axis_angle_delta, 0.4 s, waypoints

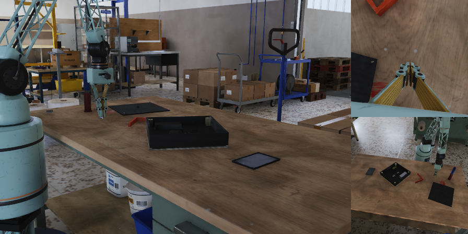R 542 -200 30, 0 0 -100, -70 71 0, 0. Base. Camera -1205 -882 419, 96 15 -22, 16 -99 0

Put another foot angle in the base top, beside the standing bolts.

position: -0.2 -0.4 1.8; rotation: 0.00 0.00 1.00 1.2; gripper: 0.0
